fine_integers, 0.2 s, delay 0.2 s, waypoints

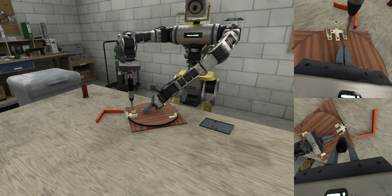R 515 -219 203, 6 2 -100, 44 -90 1, 30. L 493 -153 34, 36 -70 -62, -90 -44 -1, 2. Base. Camera 1280 328 481, -80 -47 -37, -49 87 -4
51473,-21908,20335,-30531,-7070,-996,3018,49313,-15292,3424,20994,-13148,10358,160,0,0,0

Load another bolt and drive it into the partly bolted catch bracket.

51421,-22115,19910,-30624,-7147,-1080,18,48770,-15130,1458,21231,-13306,9858,0,-1,-1,-3
